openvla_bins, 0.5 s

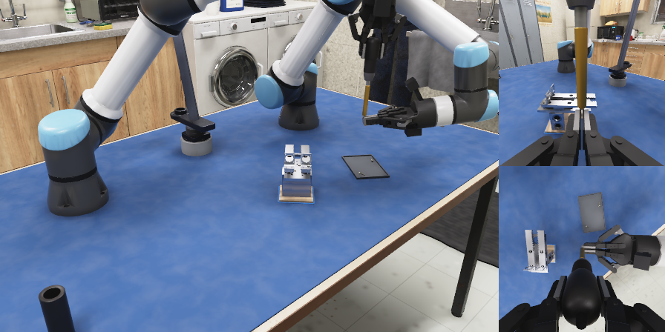R 296 -283 1082, 0 88 48, 100 3 -5, 35. L 319 -119 1165, -99 12 12, 6 -43 90, 2. Camera 592, -1 -90 -44

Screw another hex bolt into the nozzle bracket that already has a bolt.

128 133 130 128 128 128 0 128 128 128 128 128 128 0
